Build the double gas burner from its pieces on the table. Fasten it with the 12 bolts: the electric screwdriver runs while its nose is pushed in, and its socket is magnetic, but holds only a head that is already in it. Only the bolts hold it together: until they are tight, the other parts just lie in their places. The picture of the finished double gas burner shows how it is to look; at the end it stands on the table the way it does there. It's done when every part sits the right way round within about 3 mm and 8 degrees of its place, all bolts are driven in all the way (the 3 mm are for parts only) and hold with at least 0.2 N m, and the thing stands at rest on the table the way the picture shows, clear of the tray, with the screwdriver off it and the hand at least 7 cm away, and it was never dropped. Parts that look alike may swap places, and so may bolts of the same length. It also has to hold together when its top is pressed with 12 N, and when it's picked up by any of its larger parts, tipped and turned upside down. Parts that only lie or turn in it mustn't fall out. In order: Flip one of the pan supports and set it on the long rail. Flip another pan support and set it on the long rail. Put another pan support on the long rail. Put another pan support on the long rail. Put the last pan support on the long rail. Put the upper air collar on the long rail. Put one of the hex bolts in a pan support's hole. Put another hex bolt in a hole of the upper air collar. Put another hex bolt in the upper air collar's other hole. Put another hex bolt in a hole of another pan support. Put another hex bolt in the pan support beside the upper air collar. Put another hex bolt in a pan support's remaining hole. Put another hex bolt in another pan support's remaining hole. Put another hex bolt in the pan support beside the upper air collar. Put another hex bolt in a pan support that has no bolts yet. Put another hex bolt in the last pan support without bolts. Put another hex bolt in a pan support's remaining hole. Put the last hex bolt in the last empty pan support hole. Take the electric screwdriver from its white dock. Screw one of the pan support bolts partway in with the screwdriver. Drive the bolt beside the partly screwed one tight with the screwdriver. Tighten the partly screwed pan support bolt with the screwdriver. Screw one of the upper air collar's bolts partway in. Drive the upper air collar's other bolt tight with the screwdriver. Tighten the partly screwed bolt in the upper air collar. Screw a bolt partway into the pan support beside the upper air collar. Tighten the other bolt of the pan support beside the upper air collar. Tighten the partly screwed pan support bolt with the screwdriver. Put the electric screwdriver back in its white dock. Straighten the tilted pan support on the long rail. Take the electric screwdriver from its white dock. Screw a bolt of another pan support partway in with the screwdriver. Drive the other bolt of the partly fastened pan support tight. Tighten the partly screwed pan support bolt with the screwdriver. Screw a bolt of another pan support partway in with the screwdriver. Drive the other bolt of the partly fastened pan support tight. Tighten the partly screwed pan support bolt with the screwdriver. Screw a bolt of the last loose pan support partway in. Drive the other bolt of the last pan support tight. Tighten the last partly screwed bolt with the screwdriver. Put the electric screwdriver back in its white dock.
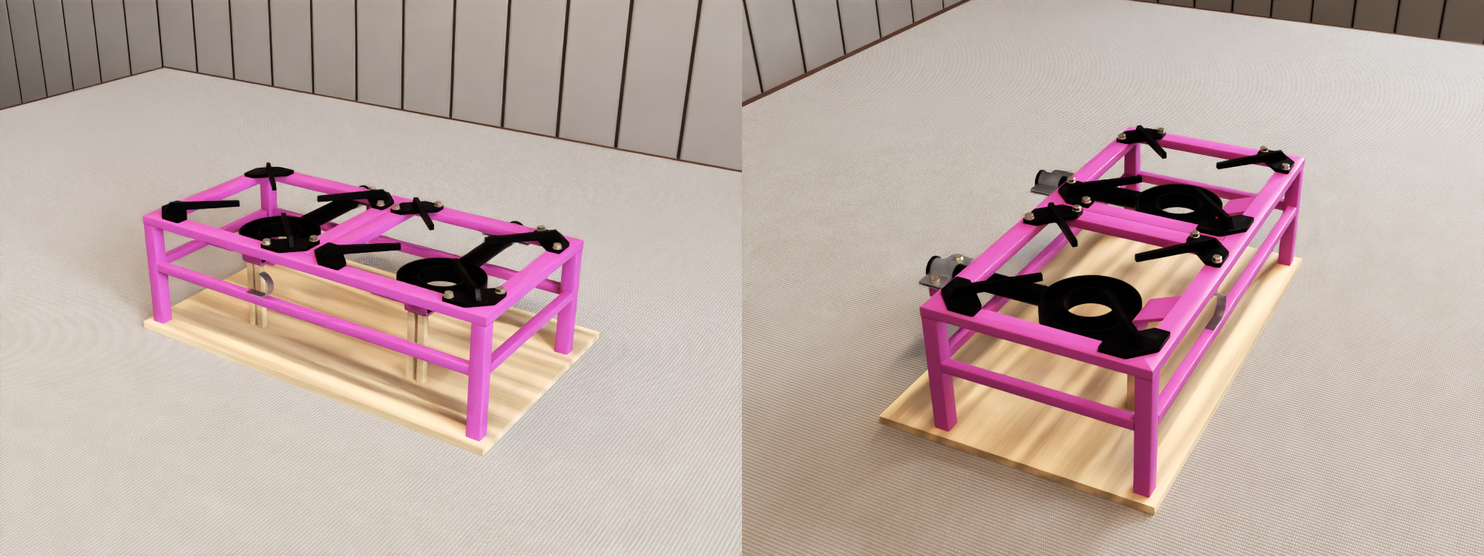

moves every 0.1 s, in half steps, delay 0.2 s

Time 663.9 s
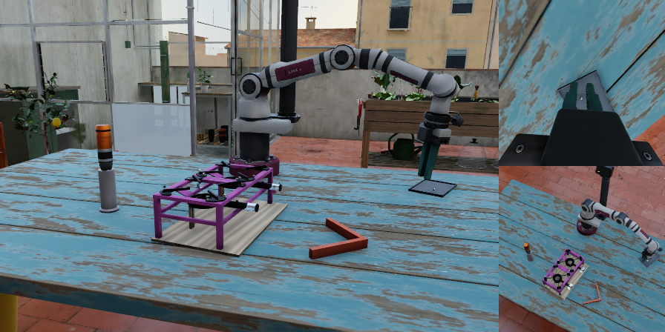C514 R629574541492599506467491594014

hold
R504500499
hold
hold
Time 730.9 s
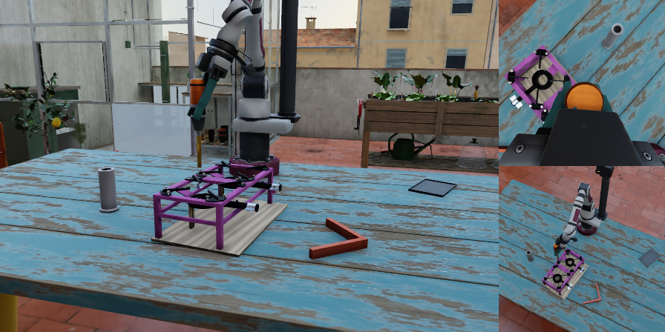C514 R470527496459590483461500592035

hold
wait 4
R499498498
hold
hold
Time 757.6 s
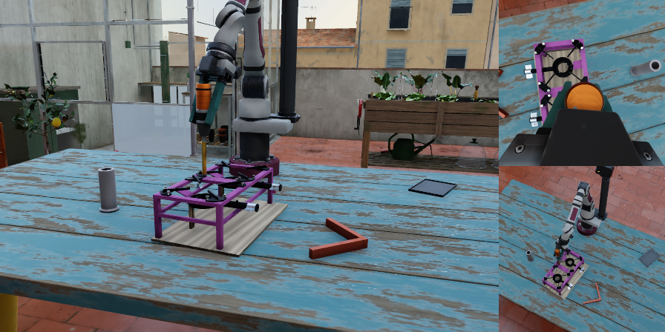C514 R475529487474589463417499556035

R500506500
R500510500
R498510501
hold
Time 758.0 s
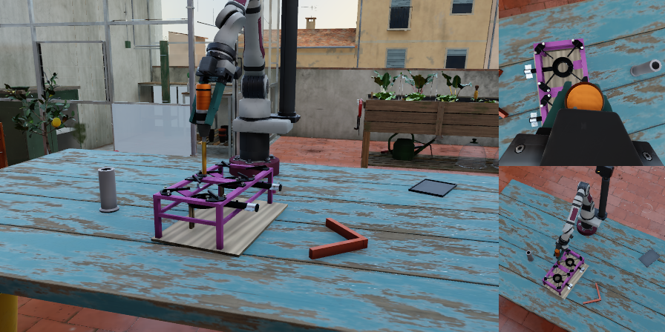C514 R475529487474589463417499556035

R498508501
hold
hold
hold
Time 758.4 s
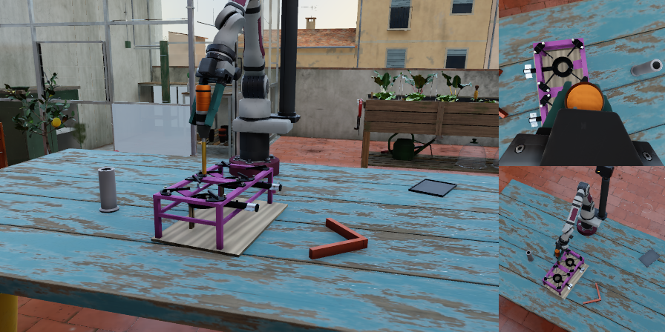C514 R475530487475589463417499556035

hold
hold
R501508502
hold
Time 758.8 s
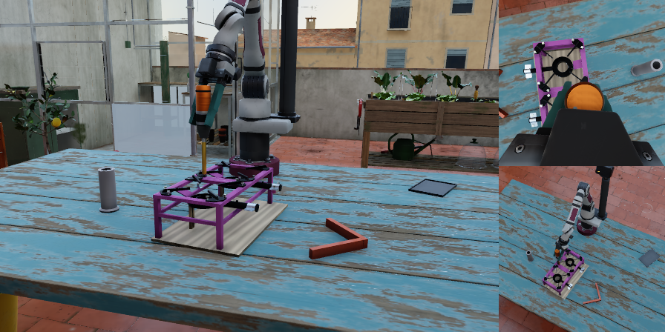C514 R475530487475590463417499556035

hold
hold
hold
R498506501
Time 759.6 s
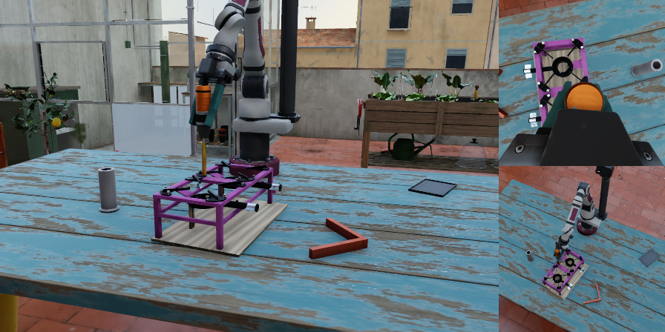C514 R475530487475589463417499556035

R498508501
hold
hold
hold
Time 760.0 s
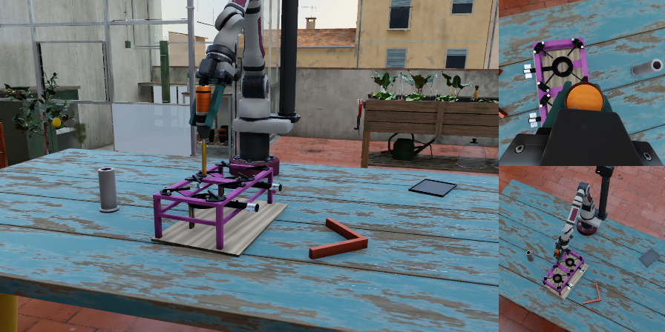C514 R475530487475589463417499556035

R500506500
hold
R500508500
hold
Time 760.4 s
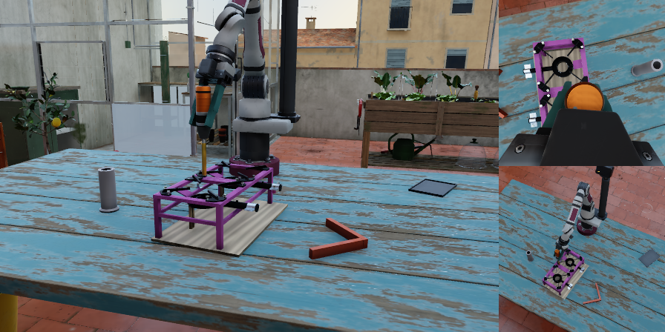C514 R475530487474589463417499556035

hold
hold
R501506502
hold
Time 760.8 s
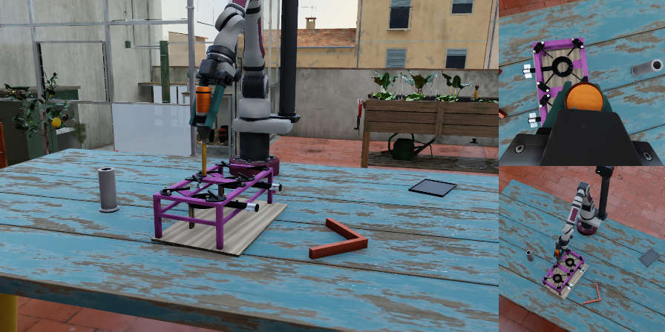C514 R475531487474589463417499556035

hold
R502506499
hold
hold
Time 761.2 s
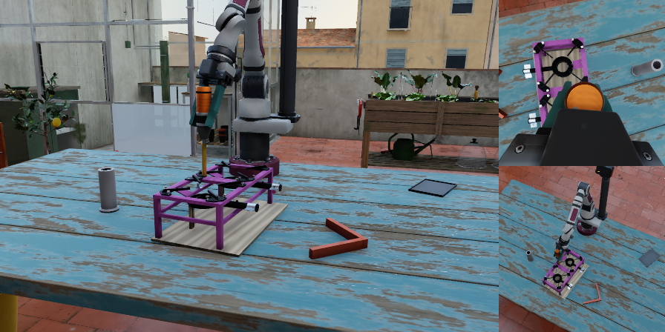C514 R475531487474589463417499556035

hold
hold
hold
R500500500
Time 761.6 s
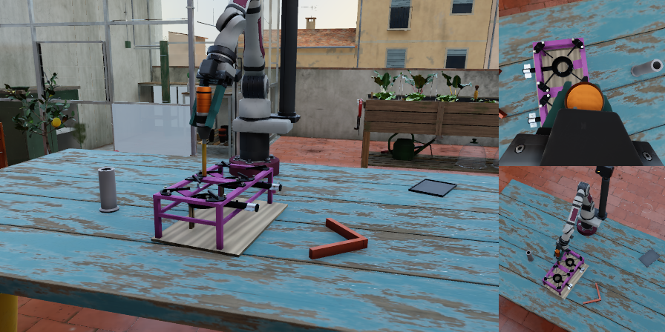C514 R475531487474589463417499556035

R500494500
R501490502
R501484502
R500474500
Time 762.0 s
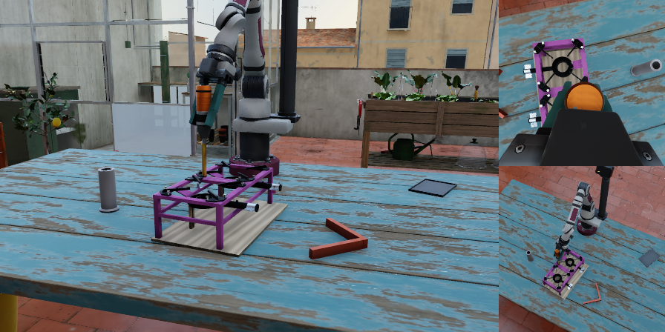C514 R475530487474589463417499556035

R499474498
R502484499
R502494499
R500498500
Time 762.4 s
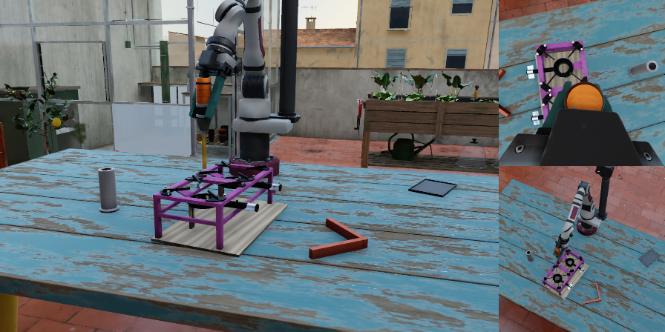C514 R475525487474589463417499556035

hold
hold
hold
R500498500
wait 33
R499498502
R492500517
R485504534
R483508536
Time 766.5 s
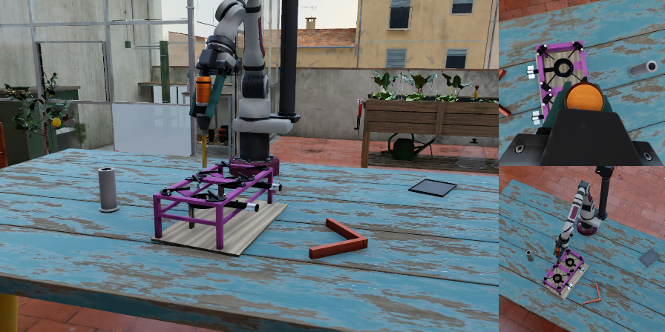C514 R475525487474589463417499556035

R486510531
R491508519
R495506505
hold
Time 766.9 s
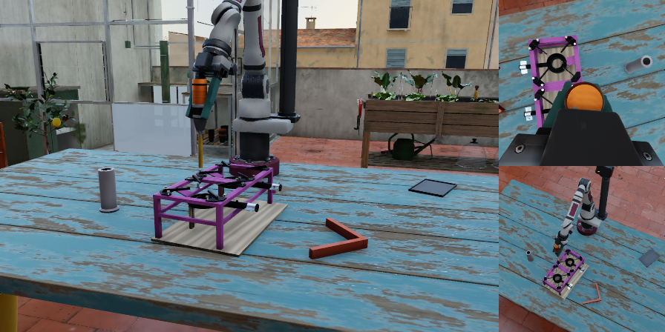C514 R472527494474589463417500556035

hold
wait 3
R502500501
hold
R502500501
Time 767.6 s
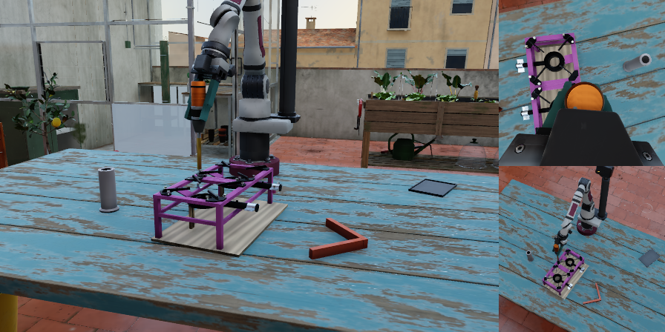C514 R471528495474589463417499556035

hold
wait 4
R500502500
R500508500
R498510501
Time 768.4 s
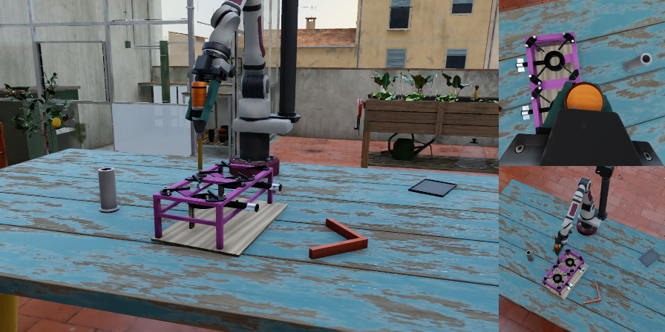C514 R471528495474589463417499556035

R500508500
R501510502
R501510502
R500508500
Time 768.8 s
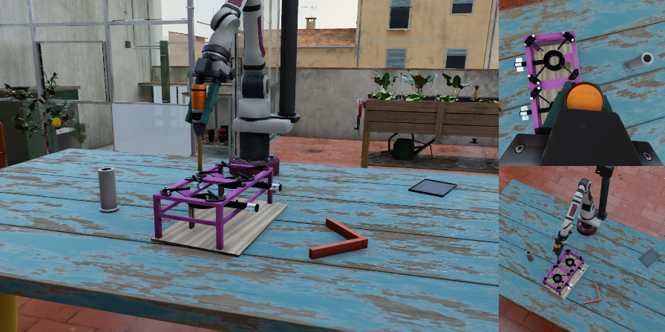C514 R471530495474589463417499556035

R500508500
hold
hold
hold
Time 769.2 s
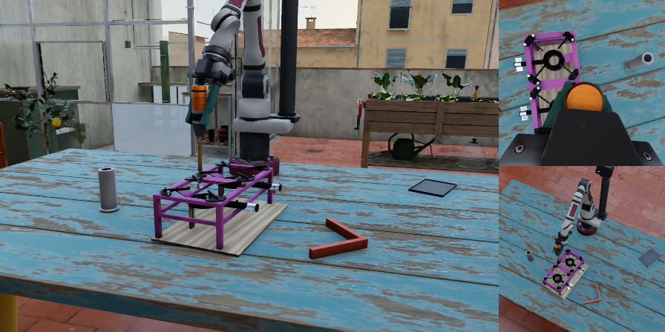C514 R471530495474589463417499556035

hold
hold
R501506502
hold
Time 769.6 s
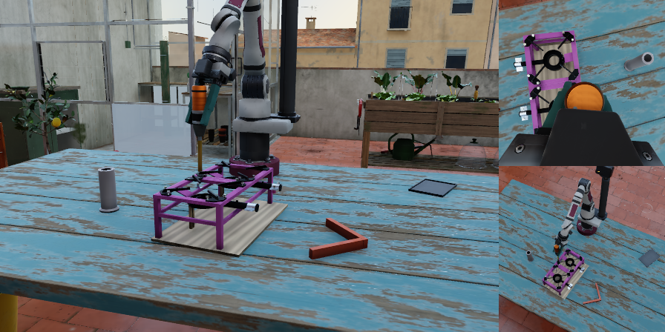C514 R471530495474589463417499556035

hold
hold
hold
hold
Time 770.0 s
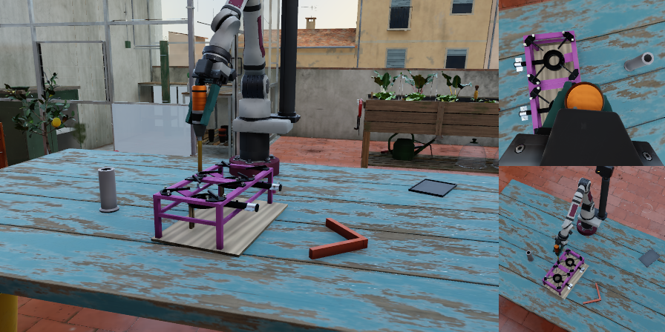C514 R471530495474589463417499556035

hold
hold
hold
hold
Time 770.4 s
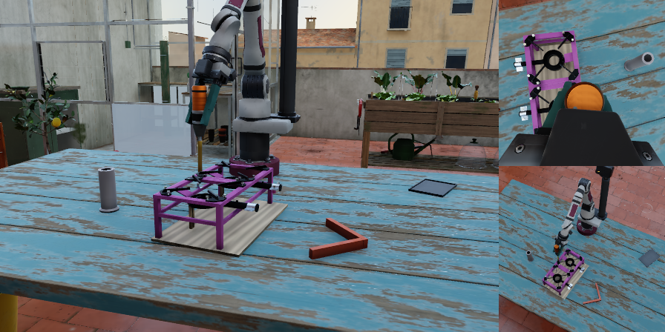C514 R471530495474589463417499556035

R500506500
hold
hold
hold
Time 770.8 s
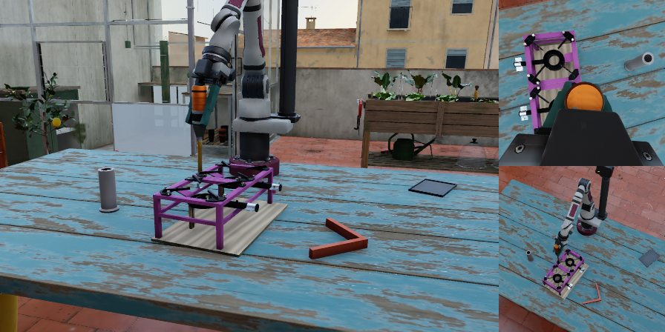C514 R471531495474589463417499556035

R500506500
hold
R501508502
hold
R500504500
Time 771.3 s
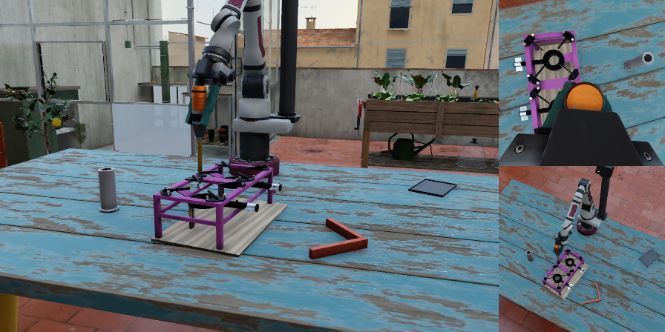C514 R471531495474589463417499556035

R500498500
R501494502
R501490502
R498484501
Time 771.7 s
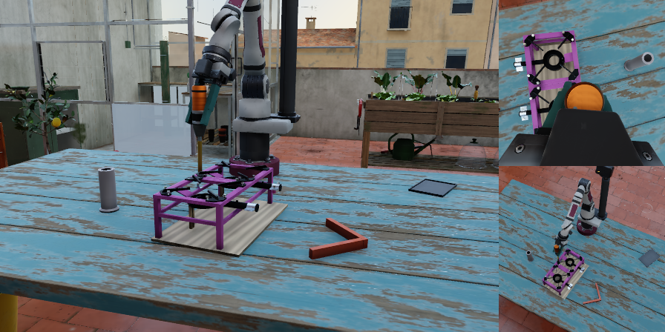C514 R471530495474589463417499556035

R498474501
R500474500
hold
R500494500
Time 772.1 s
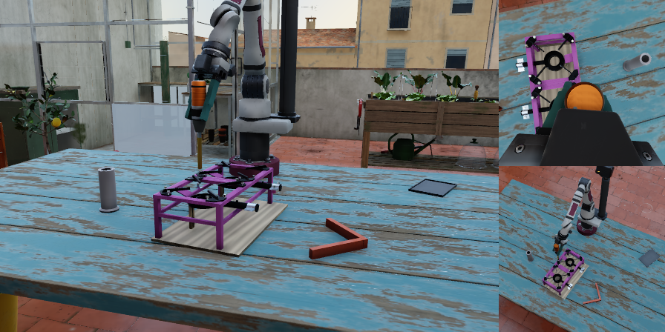C514 R471527495474589463417499556035

hold
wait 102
R502498501
R518500499
R541500497
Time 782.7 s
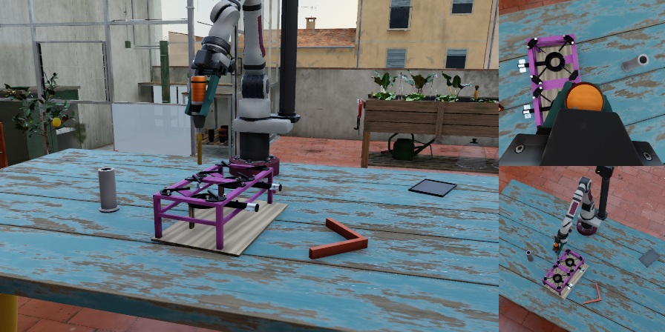C514 R471525496474589463417499556035

R563500496
R582500495
R591502492
R598502493
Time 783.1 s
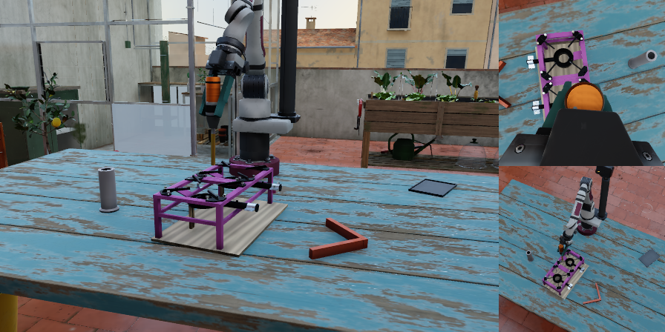C514 R482525495473589463417499556035

R598502493
R596504493
R586512496
R574524497
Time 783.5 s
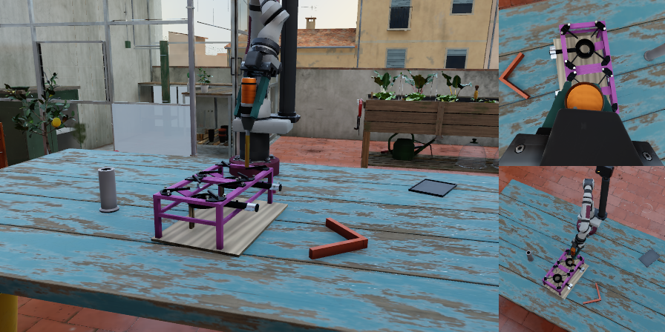C514 R503526493473589463418498557035

R547530497
R518532497
R504522499501500498500
hold
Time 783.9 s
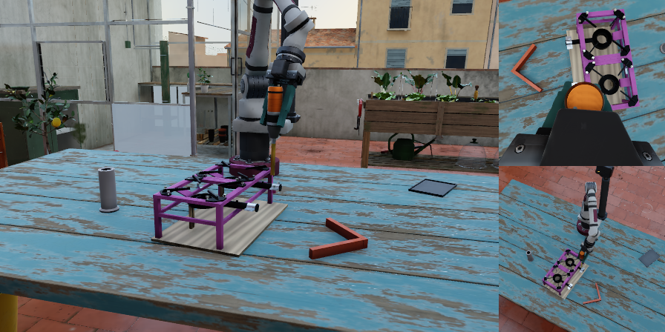C514 R516532492474589463417499556035

hold
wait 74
R501498498500498500500
R505498495500490500500
R509500493500480500500
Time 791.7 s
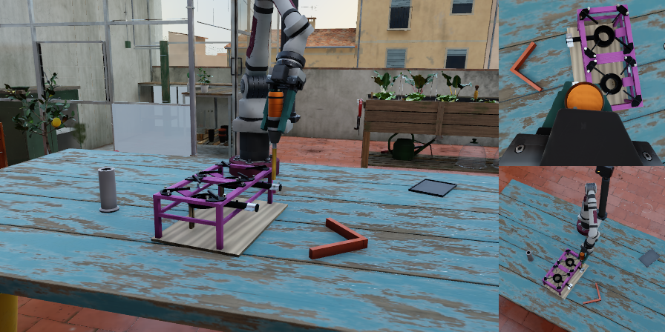C514 R516533492475590464417499556035

R512498492498472501500
R515496494498466501500
R517496495499464498500
R515498496501468498500
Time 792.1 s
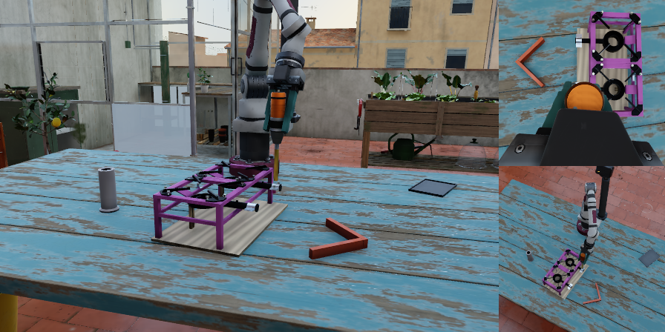C514 R518534490481589459409499541035

R512498497500474500500
R510496497500482500500
R506496500500492500500
hold
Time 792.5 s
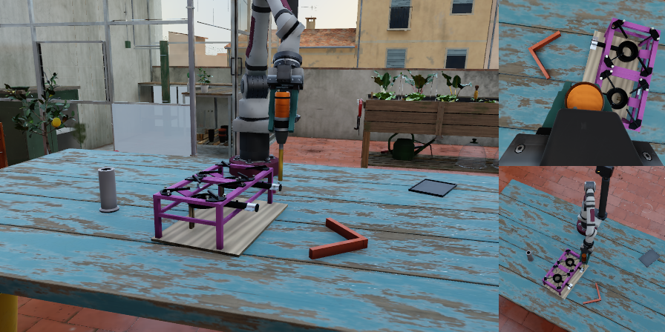C514 R521533489491589456402500520035

hold
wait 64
R498500501
R496502507
R494502514
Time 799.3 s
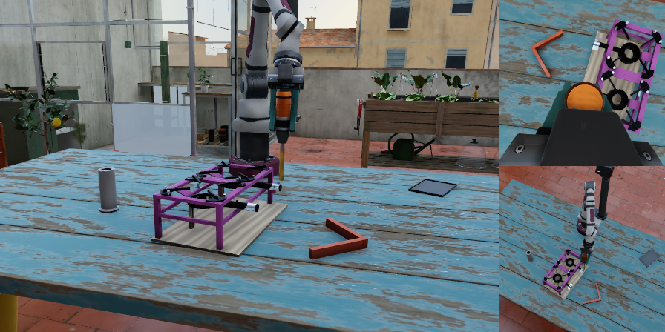C514 R521533489492590456402500518035

R494502514
R495504512
R496504507
R498504501
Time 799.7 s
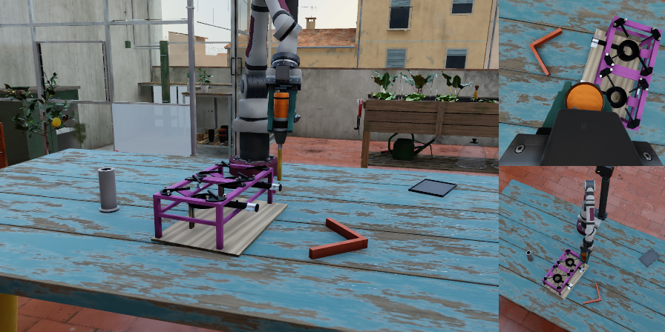C514 R520534492492589456402500518035

hold
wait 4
R501498502
hold
hold
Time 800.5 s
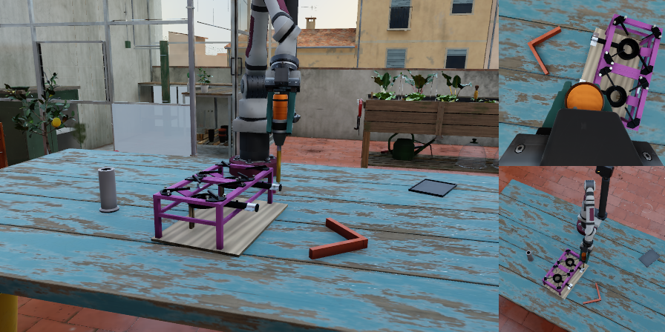C514 R520535492492590456402500518035

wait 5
R500500500
R499502498
hold
R498500501
R498502501
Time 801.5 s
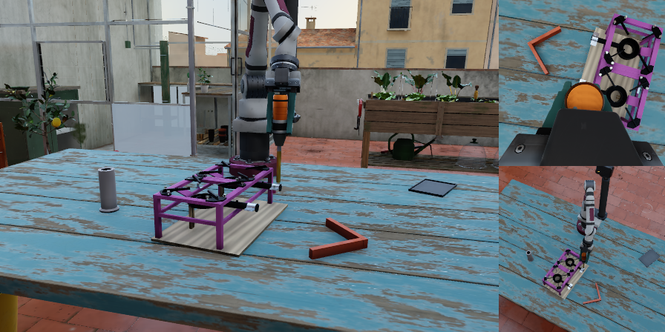C514 R520535492492590456402500518035

hold
hold
hold
hold
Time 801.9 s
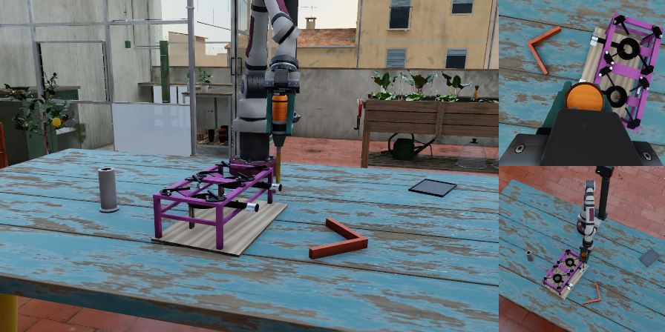C514 R519536492492590456402500518035

hold
hold
hold
hold
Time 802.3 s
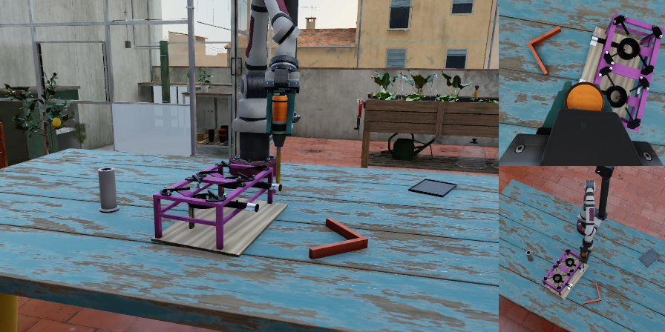C514 R519536492492590456402500518035

hold
R500502500
R502506501
R502508501
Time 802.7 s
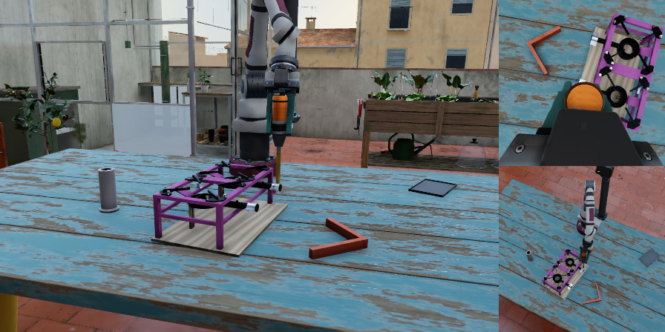C514 R519536492492590456402500518035

R500510500
R500510500
hold
hold
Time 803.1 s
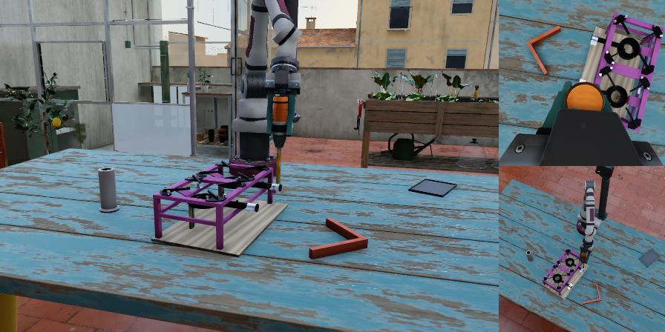C514 R520537492492589456402500518035

hold
hold
R500506500
hold
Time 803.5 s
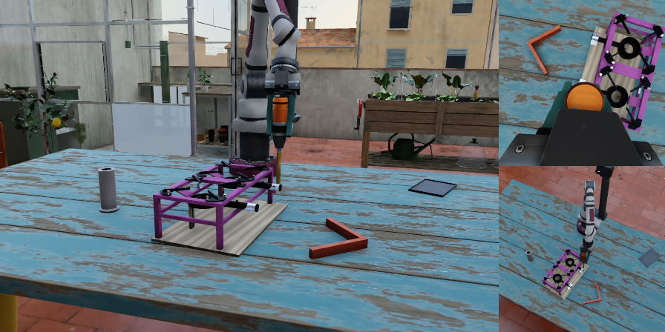C514 R520537492492589456402500518035

hold
hold
hold
hold
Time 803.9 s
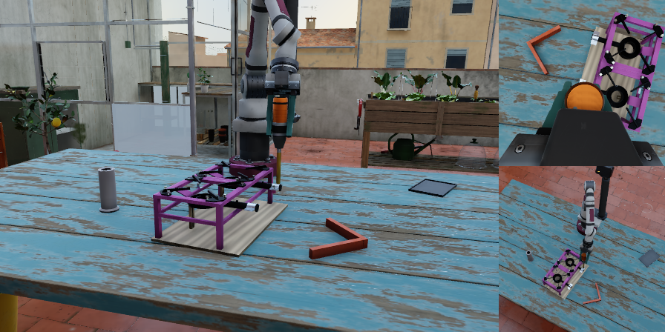C514 R520537492492589456402500518035

hold
R502500501
R502492501
R502490499
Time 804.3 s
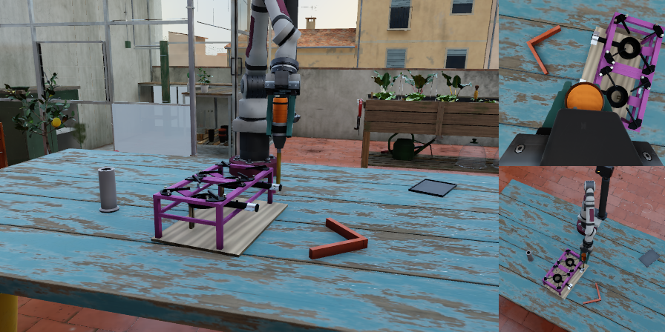C514 R520537492492589456402500518035

R502484499
R502478501
R502478499
R502484499
